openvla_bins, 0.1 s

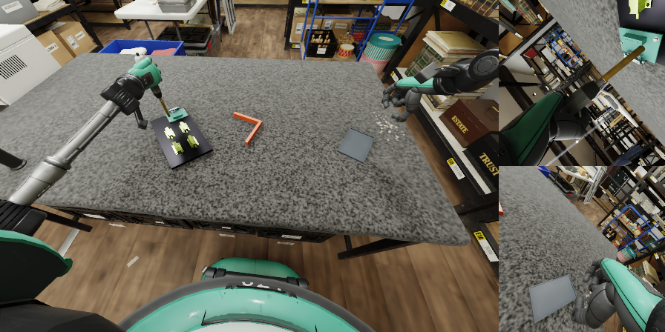R 413 -155 510, 2 56 83, -7 -83 56, 17, tips 17 25 107, 17 69 108, 7 44 74, -10 40 66, -22 39 60. L -366 -325 582, -64 -60 48, -77 47 -43, 0, tips 34 -64 103, 20 -40 66, 5 -39 66, -10 -35 61, -22 -33 58. Base. Camera 509, -1 -55 -83

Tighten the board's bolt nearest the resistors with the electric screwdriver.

128 128 128 128 128 128 45 128 128 128 128 128 128 128 128 128 128 128 128 128 128 128 128 130 130 128 128 128 0 128 128 128 128 128 128 128 128 128 128 128 128 128 128 128 128 128 128
